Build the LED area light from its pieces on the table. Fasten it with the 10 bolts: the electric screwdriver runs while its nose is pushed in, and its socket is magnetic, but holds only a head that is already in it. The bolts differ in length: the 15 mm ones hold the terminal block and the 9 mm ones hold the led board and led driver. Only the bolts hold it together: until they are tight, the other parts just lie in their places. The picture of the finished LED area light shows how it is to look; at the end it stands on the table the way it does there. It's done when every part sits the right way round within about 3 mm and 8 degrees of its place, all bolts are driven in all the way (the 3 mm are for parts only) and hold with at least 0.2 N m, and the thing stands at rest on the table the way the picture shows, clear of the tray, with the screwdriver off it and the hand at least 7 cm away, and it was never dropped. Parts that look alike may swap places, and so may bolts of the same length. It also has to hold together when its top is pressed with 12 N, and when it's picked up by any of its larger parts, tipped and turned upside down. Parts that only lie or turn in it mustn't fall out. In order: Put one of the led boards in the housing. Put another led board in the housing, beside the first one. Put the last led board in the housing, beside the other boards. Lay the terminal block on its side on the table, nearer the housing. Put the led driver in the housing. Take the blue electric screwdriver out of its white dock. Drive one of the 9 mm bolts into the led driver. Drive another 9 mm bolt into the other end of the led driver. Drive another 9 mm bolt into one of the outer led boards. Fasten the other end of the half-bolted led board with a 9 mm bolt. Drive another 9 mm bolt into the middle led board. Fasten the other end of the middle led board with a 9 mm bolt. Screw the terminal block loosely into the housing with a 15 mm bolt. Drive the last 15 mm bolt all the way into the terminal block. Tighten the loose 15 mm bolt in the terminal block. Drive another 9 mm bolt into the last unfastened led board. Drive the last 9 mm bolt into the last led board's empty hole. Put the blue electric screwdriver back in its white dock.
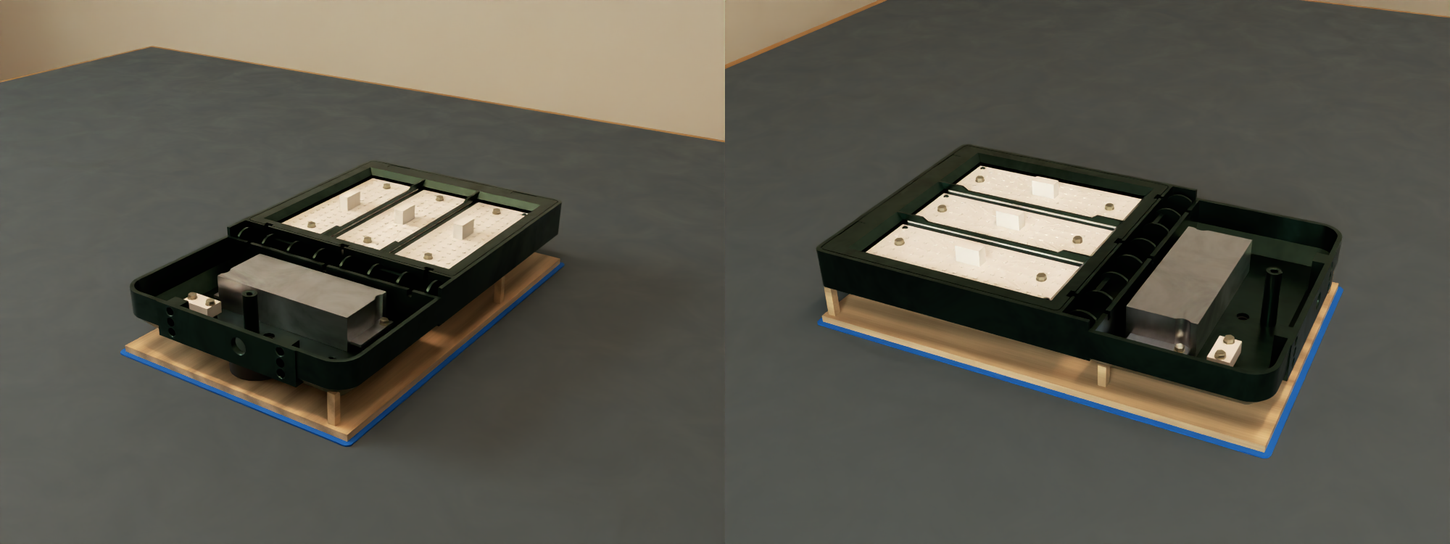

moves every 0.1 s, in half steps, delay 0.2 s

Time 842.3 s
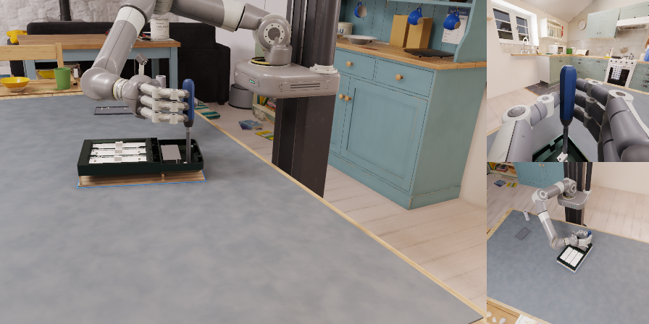C522 R465575523590500456456500410021t500476676i530520678m500520678r470520677e433514630

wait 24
R500502500
R500506500
R500510500
R498512501
R498512501
hold
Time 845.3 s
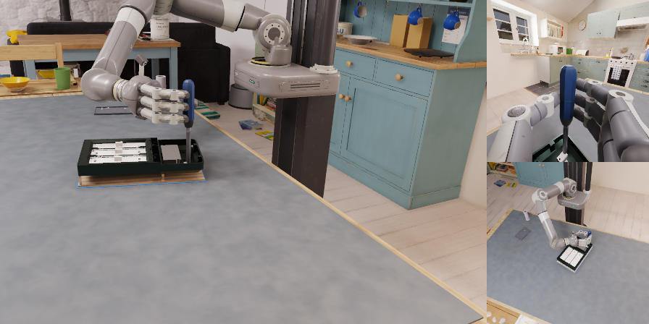C522 R465576523590500456456500410021t500476676i530520678m500520678r470520677e432515630

hold
hold
hold
hold
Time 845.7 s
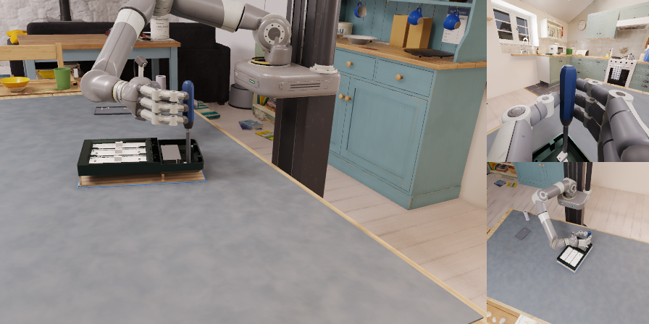C522 R465576523590500456456500410021t500476676i530520678m500520678r470520677e432515630

hold
hold
hold
hold
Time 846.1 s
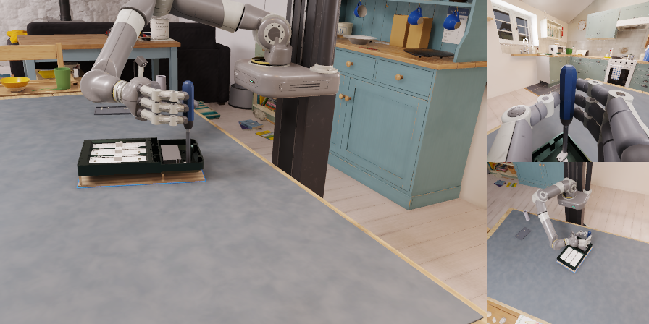C522 R465576523590500456456500410021t500476676i530520678m500520678r470520677e432515630

hold
hold
R500502500
R502498499
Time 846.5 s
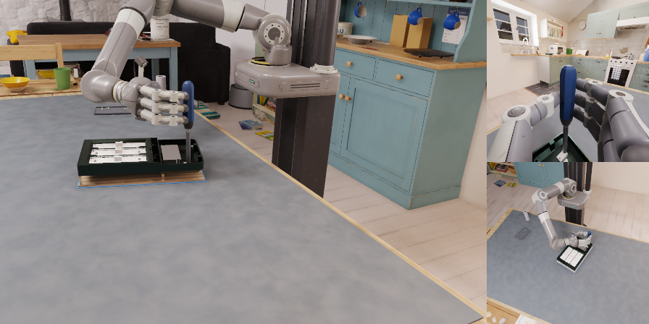C522 R465576523590500456456500410021t500476676i530520678m500520678r470520677e432515630

R502496499
hold
hold
hold
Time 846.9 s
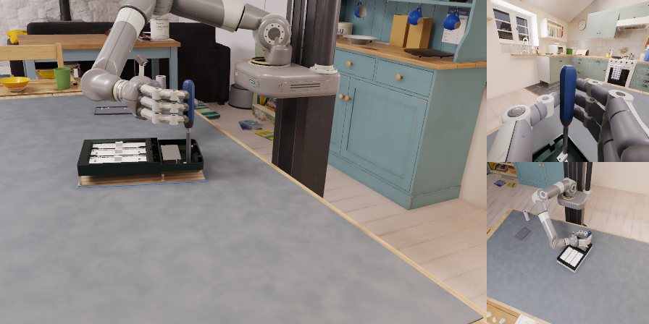C522 R466576523590500456456500410021t500476676i530520678m500520678r470520677e432514630

hold
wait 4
Rr500489496
hold
hold
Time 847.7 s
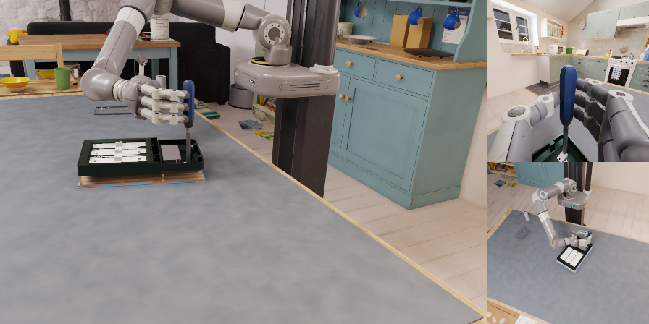C522 R466576523590500456456500410021t500476676i530520678m500520678r470520677e432514630

hold
hold
hold
hold
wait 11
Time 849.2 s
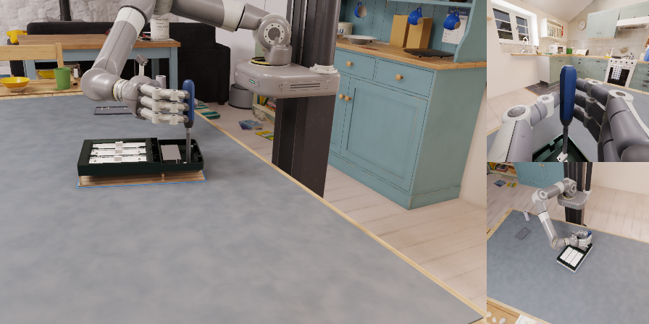C522 R466576523590500456456500410021t500476676i530520678m500520678r470520677e432514630

hold
hold
hold
hold
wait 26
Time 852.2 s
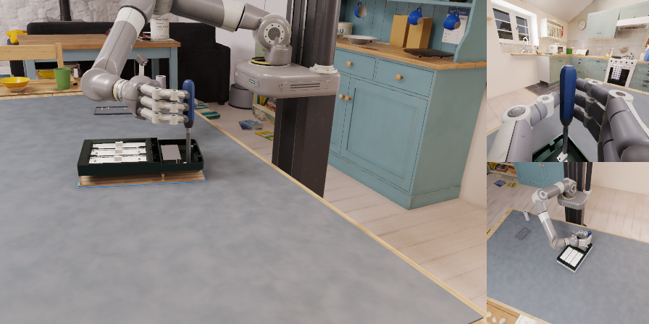C522 R466576523590500456456500410021t500476676i530520678m500520678r470520677e432514630

hold
hold
hold
hold
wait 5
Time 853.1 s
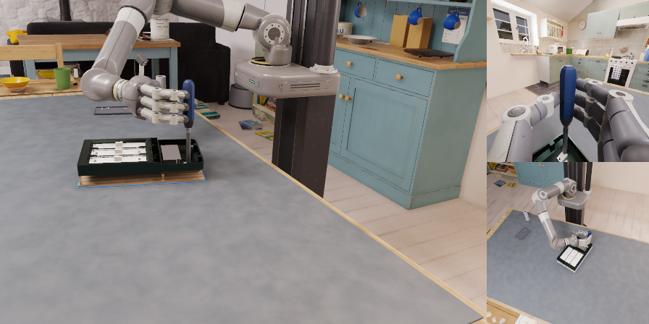C522 R466576523590500456456500410021t500476676i530520678m500520678r470520677e432514630

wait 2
R502494499
R501486498
R501472498
R500464500
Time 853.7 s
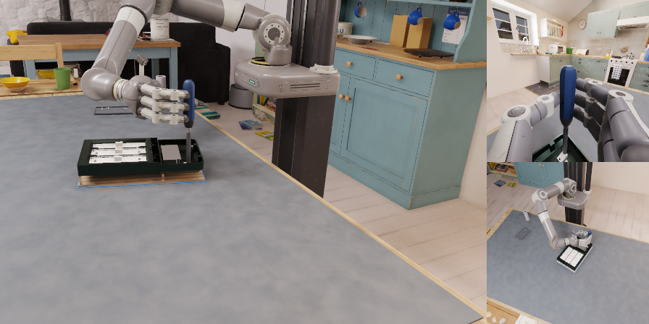C522 R466575523590501456456500410021t500476676i530520678m500520678r470520677e433513630

R501472502
hold
hold
hold
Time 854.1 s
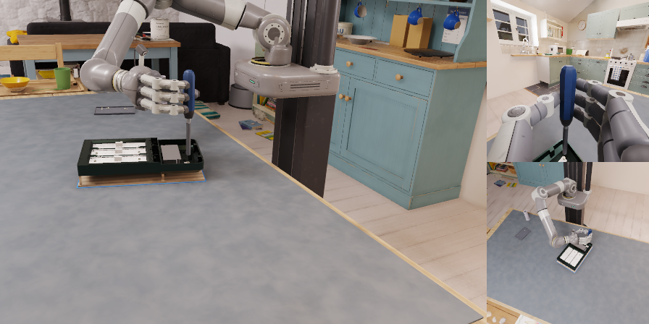C522 R466569523590501456456500410021t500476676i530520678m500520678r470520677e434509631

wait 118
Ri500490497
hold
hold
hold
hold
hold
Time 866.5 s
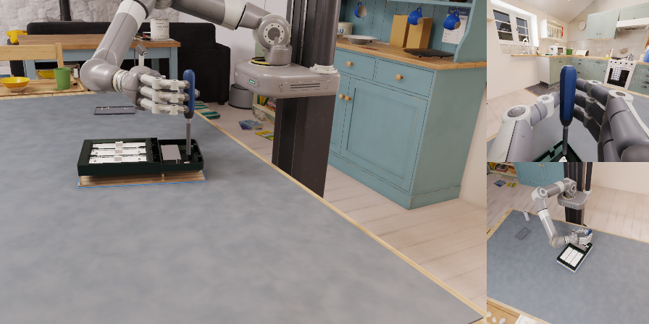C522 R466569523590501456456500410021t500476676i530520678m500520678r470520677e434510631

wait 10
R500486500
R500466500502500501500
R493462504511502501500
R478476509525508499500
R463494515536514495500
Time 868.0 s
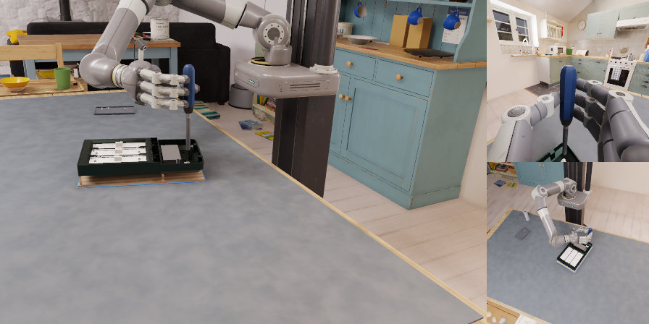C522 R465564523590503456456503410021t500476676i530520678m500520678r470520677e435505631

R457506524544516495500
R454510527549518496500
R450512530549520496500
R450514534546522494500
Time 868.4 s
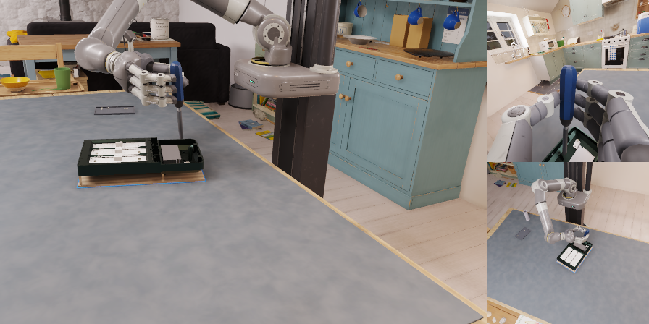C522 R456565528584516448446533423021t500476676i530520678m500520678r470520677e441493633

R447516539544524495500
R446516544544524495500
R446516548546526494500
R444516550544528495500
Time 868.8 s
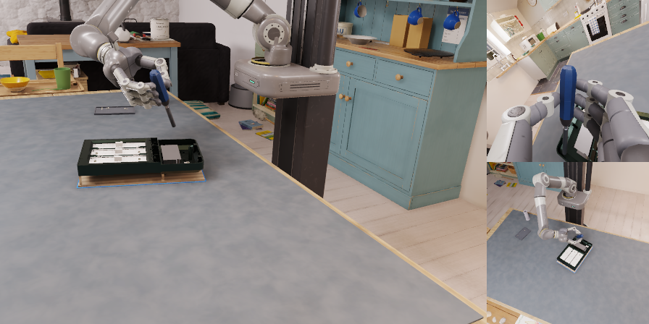C522 R444569537575532442436558450021t500476676i530520678m500520678r470520677e446484633

R444516555543528495500
R442516557542528494500
R441516560542530494500
R442516564540532494500
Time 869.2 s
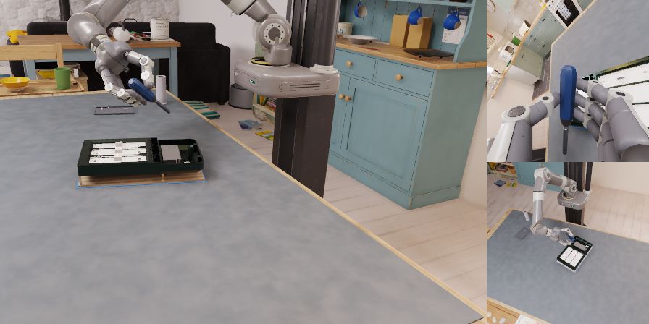C522 R431573550564549440432572487021t500476676i530520678m500520678r470520677e452477634

R443514567540534494500
R442514572538536495500
R443514574537536497500
R447514579537536497500
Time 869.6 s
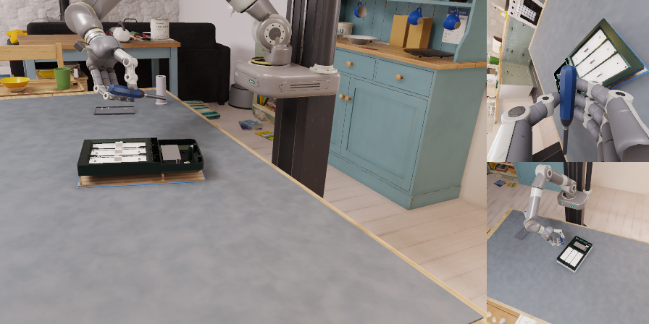C522 R418576565550564442438573527021t500476676i530520678m500520678r470520677e456473634

R445514581534538496500
R444516584532538496500
R445516586531536499500
R446512583529538500500
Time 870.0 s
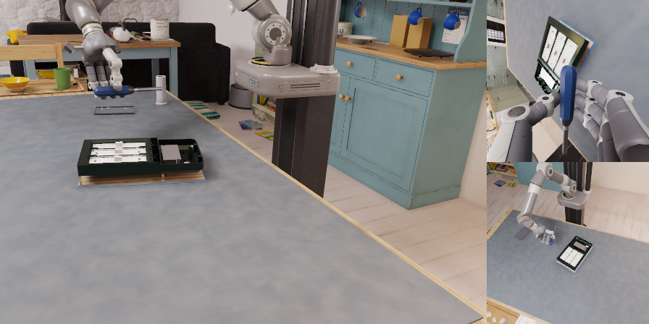C522 R406579583537578449453563562021t500476676i530520678m500520678r470520677e458470634

R448510583527538500500
R449512587527538500500
R452516590527538500500
R456516589523538501500
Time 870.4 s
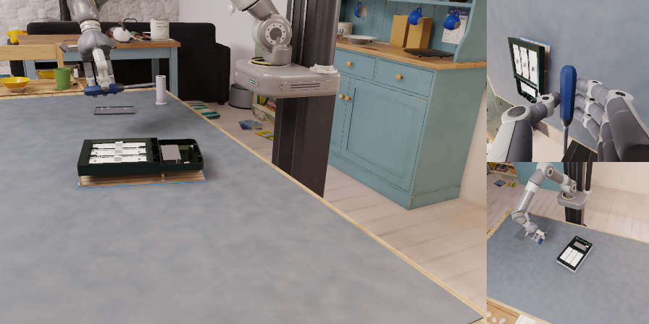C522 R394582602523588457475548584021t500476676i530520678m500520678r470520677e459470635

R458514588522540504500
R460512589522540504500i500489496
R462512589522538504500
R463514591520538504500
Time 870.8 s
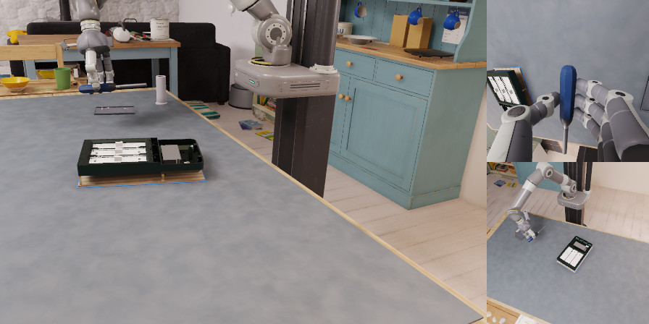C522 R384586621510594468503532595021t500476676i530520678m500520678r470520677e458471635

R467514592520540504500i500490496
R470512593519540507500m500488496
R471514590517538509500
R474516592517540507500
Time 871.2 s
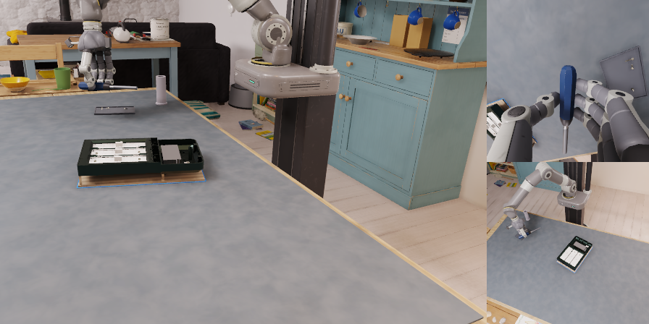C522 R376589641499598481531519593021t500476676i530519678m500520678r470520677e456472635

R475514595517540507500
R477512597516540510500
R480512600514540512500
R482514599514540512500
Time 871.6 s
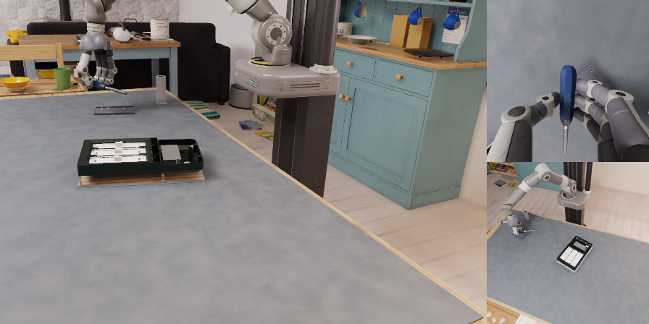C522 R369593662489599495558511581021t500476676i530520678m500520678r470520677e453475635

R481514596514538512500
R482516593513538515500
R485516595513538515500
R491516593511538515500
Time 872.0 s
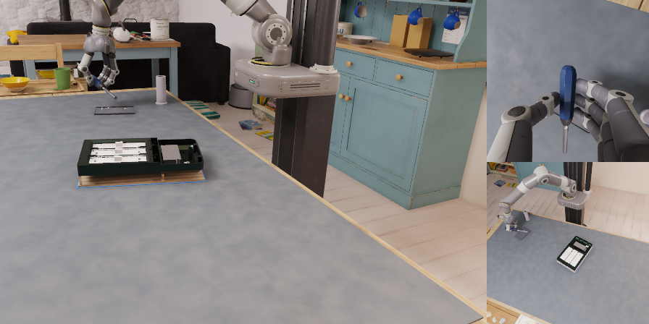C522 R364596683479597509578511561021t500476676i530520678m500520678r470520677e449479636

R490514585511534515500
R495510573508530514500
R497508559508524512500
R500508542507518508500
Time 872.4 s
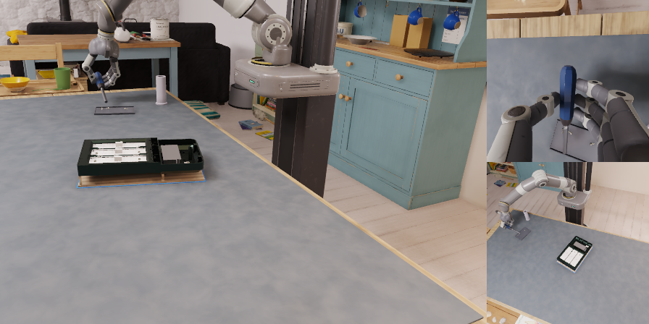C522 R361600702473594522590517539021t500476676i530520678m500520678r470520677e445485637

R501508523504510505500
R500508508501504504500i500490497
R502510501501502502500
R502512499
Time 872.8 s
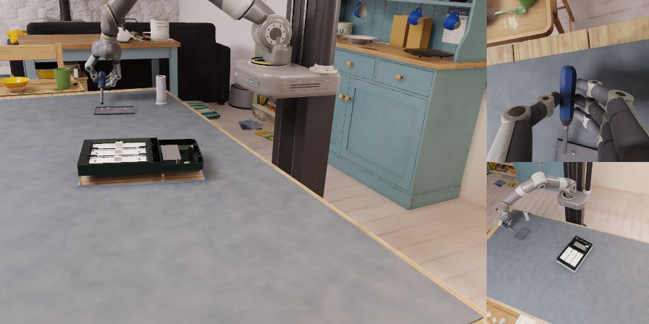C522 R361602708471592527593520531021t500476676i530520678m500520678r470520677e444487638

R501514498
R502510499
hold
hold
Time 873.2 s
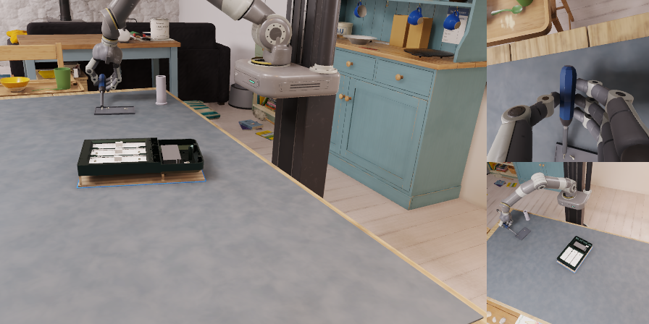C522 R361605708471592528593520531021t500476676i530520678m500520678r470520677e443488638

hold
hold
hold
hold
hold
hold
hold
hold
hold
hold
hold
hold
Rr500490496
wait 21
Rr500490497
hold
R499500498
R501502496502500499500i500489496
R501502491
R503500489501502498500
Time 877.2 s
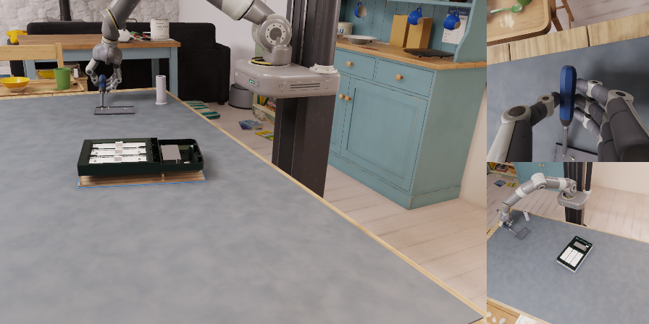C522 R361605708471591528593520531021t500476676i530520678m500520678r470520677e443488637

R504500486
R503500482
R504500480
R504500480
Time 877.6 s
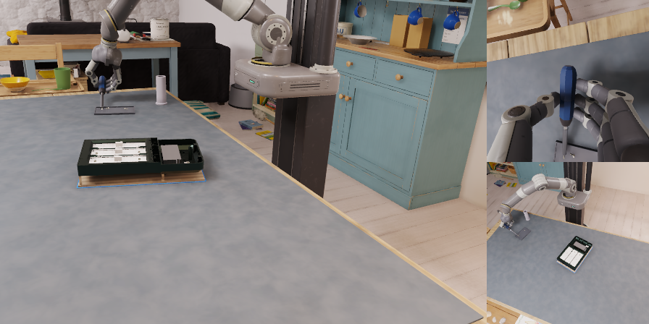C522 R362605705472592529593519530021t500476676i530520678m500520678r470520677e443489634

R504500480
R505498482
R505498482
R504500480
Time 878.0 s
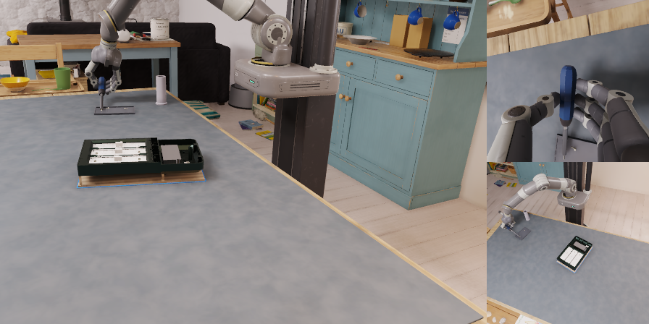C522 R363605701472592529593519530021t500476676i530520678m500520678r470520677e444488631

R504498480e508492491
R505496482
R505498484
R503500482
